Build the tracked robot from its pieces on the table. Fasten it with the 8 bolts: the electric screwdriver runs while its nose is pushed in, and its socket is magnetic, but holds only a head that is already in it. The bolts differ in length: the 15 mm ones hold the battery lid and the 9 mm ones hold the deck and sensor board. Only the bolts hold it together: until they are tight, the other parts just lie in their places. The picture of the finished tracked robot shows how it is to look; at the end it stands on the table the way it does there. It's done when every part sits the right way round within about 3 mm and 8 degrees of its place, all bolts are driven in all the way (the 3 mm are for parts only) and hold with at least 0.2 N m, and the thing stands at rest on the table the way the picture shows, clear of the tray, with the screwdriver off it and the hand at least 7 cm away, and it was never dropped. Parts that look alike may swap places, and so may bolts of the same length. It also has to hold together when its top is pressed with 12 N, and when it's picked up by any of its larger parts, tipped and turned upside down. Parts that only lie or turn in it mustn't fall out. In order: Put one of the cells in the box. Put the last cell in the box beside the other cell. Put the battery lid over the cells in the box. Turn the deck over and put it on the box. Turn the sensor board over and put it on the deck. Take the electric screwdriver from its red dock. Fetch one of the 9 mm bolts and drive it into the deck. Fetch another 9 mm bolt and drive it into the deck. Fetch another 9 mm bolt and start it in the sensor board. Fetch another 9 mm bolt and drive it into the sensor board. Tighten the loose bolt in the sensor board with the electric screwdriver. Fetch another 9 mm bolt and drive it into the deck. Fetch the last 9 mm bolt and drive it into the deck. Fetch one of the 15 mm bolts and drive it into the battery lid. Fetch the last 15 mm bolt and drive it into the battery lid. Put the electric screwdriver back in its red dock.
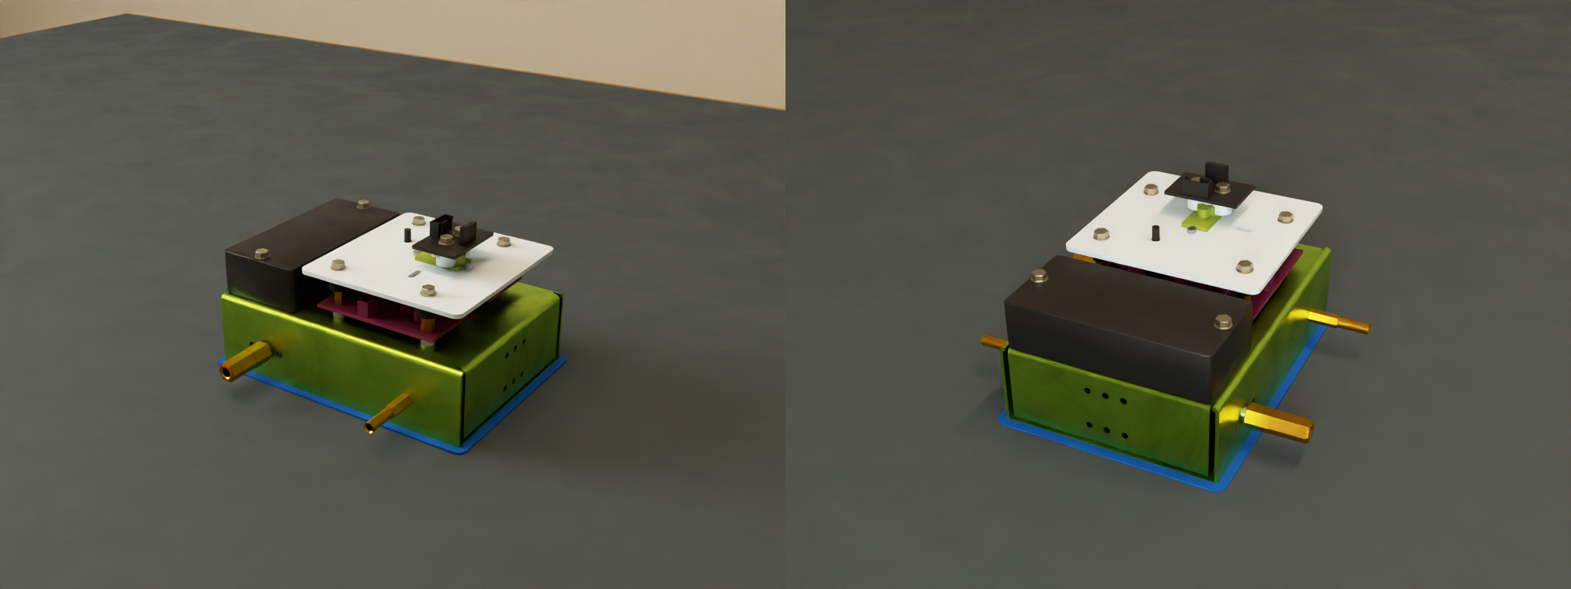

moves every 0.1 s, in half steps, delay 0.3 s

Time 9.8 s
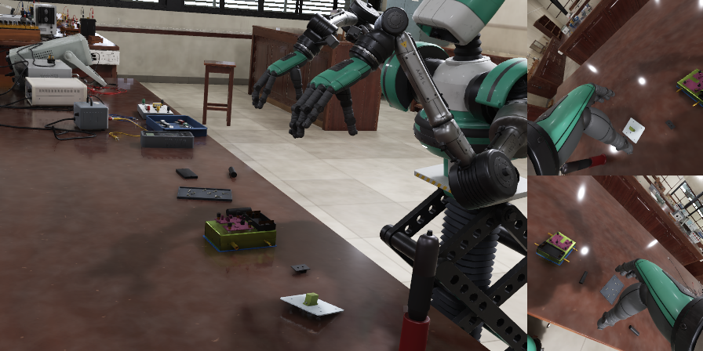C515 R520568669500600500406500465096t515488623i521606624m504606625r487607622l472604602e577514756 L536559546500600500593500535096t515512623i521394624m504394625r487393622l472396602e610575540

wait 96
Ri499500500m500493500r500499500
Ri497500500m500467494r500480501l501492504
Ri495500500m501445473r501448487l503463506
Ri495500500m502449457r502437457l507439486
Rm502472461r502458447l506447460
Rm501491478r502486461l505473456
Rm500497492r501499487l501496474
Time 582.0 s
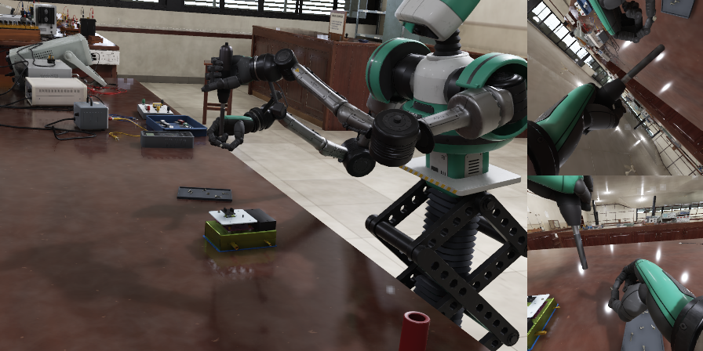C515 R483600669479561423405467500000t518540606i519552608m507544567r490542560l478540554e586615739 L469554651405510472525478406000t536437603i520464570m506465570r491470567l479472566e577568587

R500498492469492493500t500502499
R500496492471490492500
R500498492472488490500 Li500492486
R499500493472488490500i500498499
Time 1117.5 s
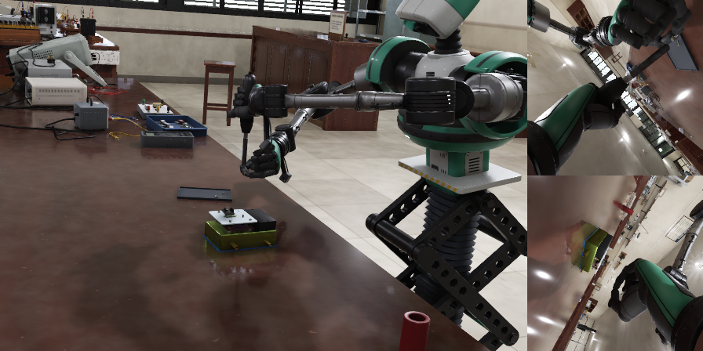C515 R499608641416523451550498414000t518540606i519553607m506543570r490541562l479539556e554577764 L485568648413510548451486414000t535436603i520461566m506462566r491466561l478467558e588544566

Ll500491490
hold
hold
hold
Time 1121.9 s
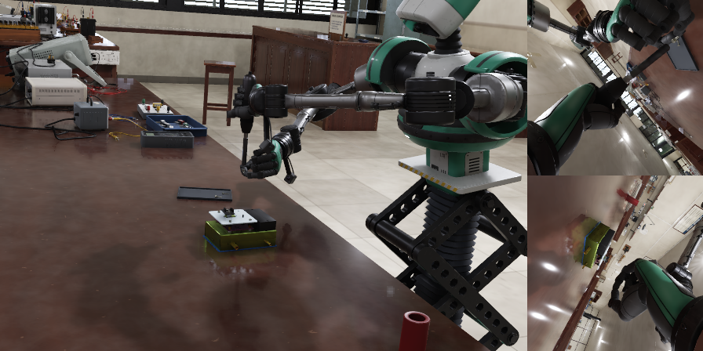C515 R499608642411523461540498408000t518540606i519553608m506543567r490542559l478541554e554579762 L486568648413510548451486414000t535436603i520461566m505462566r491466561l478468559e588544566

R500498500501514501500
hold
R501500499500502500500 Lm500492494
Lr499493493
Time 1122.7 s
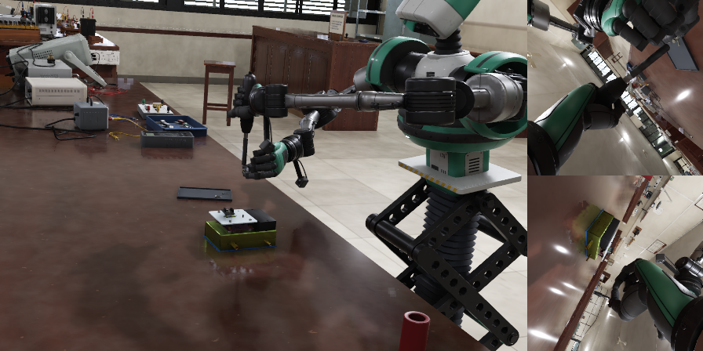C515 R498608642405524479521498402000t518540606i519553608m506544564r490542557l478542552e554584758 L486568648413510548451486414000t535436603i520461566m506462566r490466562l478468559e588545566

hold
Li501494493
hold
hold
hold
hold
hold
hold
Li500494492
hold
hold
hold
hold
hold
Ll501492490
Lm499493493
hold
hold
hold
hold
hold
Ll500493490
hold
Lm500492493
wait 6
R501498501
R501496501500498500500 Lm500492494
R501494501500496500500
R500494500500496500500 Lr500493492
R500494500500496500500
R500492500
R500492500
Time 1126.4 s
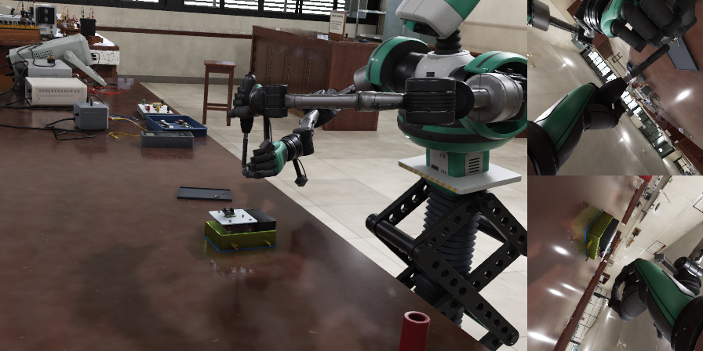C515 R499607642406524477523499403000t518540606i519553608m506544564r490542557l478542552e554583758 L486568648413510548451486414000t535436603i520461566m505462566r490466562l478467559e588545566

R501492499500508500500
R501494499500514500500 Lr499493493
R503494497500514500500
R503496500500510500500
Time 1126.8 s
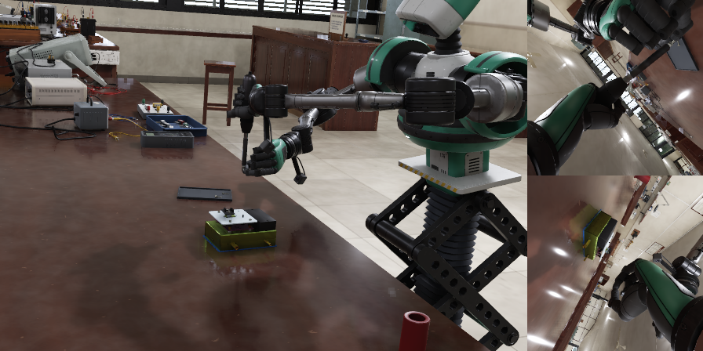C515 R498606642406524477524499403000t518540606i519553608m506544564r490542557l478542552e553582759 L486568648413510548451486414000t535436603i520461566m506462566r491466561l478467559e588545566

R503496500500502500500
R501496501500494500500
R499498501499488501500
R499500501499482501500
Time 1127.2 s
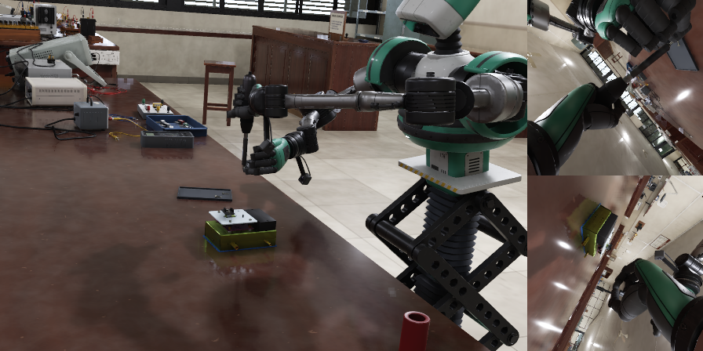C515 R499605642404524485515498401000t518540606i519553608m506544564r490542557l478542552e553584756 L486568648413510548451486414000t535436603i520461566m506462566r491466561l478467559e588545566

R500500503500480500500
R500498503500482500500
R500498503500484500500 Lm500493493
R501496501500488500500
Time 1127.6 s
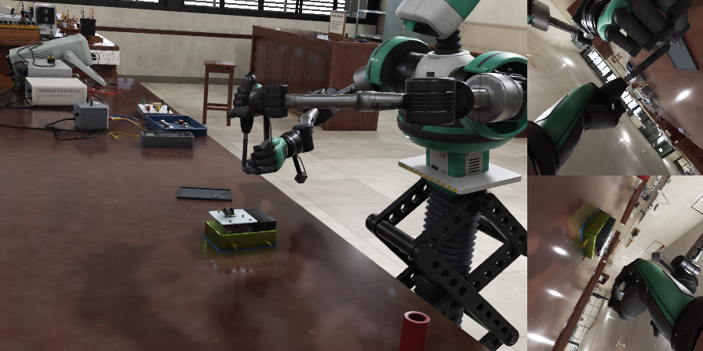C515 R498605642407524473527498404000t518540606i519553608m506544564r490542557l478542552e553581760 L486568648413510548451486414000t535436603i520461566m506462566r491466561l478467559e588545566

R500498500500498500500
R501498499500508500500
R503498497500514500500
R503496497500518500500
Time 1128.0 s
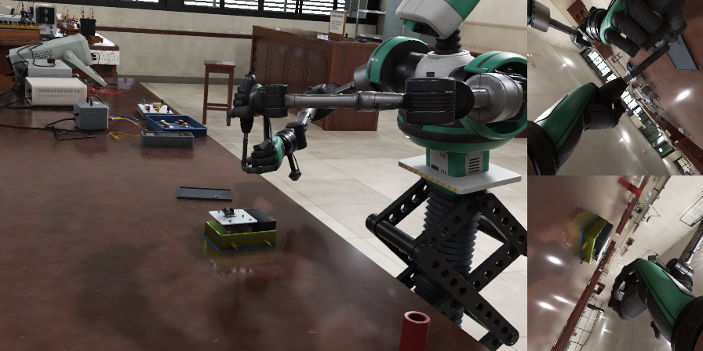C515 R498605642409523467534498406000t518540606i519553608m506544564r490542557l478542552e553579761 L486568648413510548451486414000t535436603i520461566m506462566r491466561l478468559e588544566

R501496499500516500500 Lr499492494
R501498501500510500500
R501500501500502500500
R501502501500496500500
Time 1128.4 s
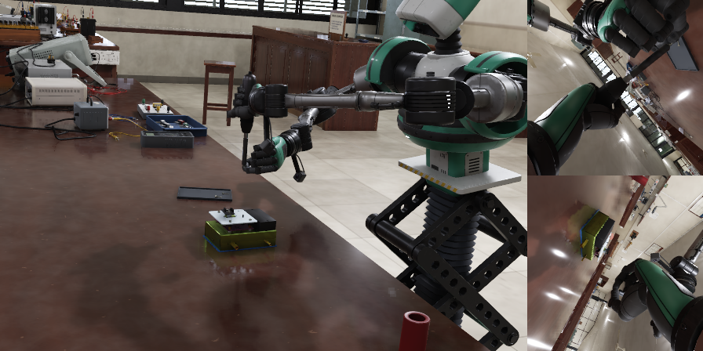C515 R498604642406524477523498403000t518540606i519552608m506544564r490542557l478542552e553582759 L486568648413510548451486414000t535436603i520461566m506462566r491466561l478468559e588544566

R501506501500494500500
R500510500 Lr498493493
R500510500
R500508500
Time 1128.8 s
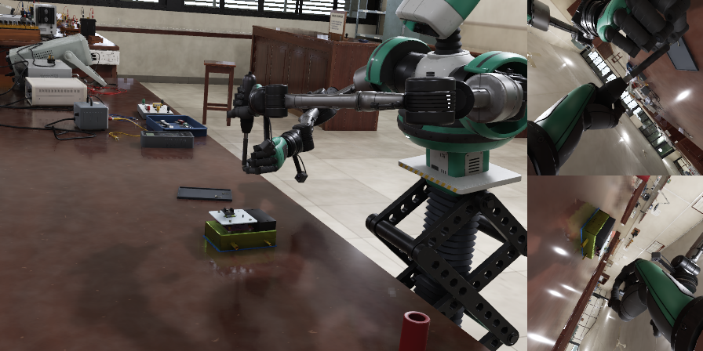C515 R499605642406524476524498403000t518540606i519553608m506544564r490542557l478542552e553582759 L486568648413510548451486414000t535436603i520461566m506462566r491466562l478467559e588545566

R501506501 Lm499492494
R501504501
R500502500
Lr500492493
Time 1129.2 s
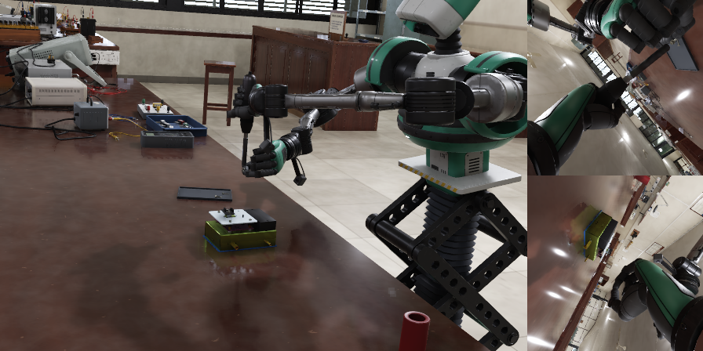C515 R498607642406524475525498403000t518540606i519553608m506544564r490542557l478542552e554583759 L486568648413510548451486414000t535436603i520461566m506462566r490466562l478467559e588545566

hold
hold
Lm500492494
hold
hold
hold
hold
Lr499493493
hold
hold
hold
Lm500493493
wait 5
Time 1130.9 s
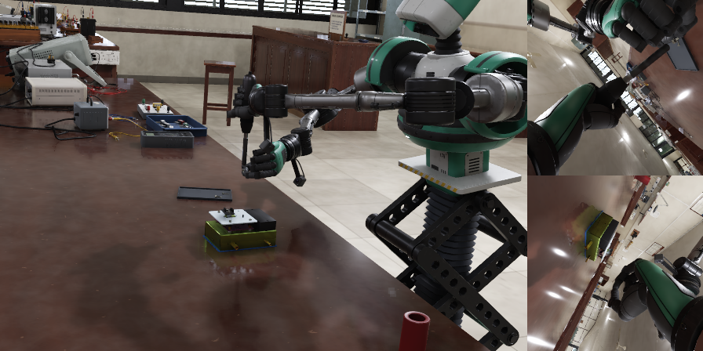C515 R498608642406524475525498403000t518540606i519553608m506544564r490542557l478542552e554583759 L486568648413510548451486414000t535436603i520461566m506462566r491466562l478468559e588545566

hold
hold
hold
hold
hold
Lm500492494
Ll500493490
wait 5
Rt499504498
hold
hold
hold
hold
Rt501504498
hold
